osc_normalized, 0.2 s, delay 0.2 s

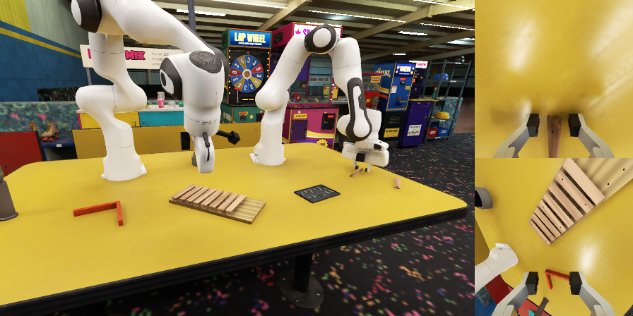R 507 -82 198, -47 -1 -88, 88 0 -47, 38. L 317 728 15, 0 1 -100, 91 42 0, 36. Camera 1155 -174 401, -91 29 -30, 30 95 1

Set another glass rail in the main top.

[0.000, 0.000, 0.000, 0.000, 0.000, 0.000, 0.05, 0.000, -0.006, -0.008, 0.000, 0.000, 0.000, 0.10]
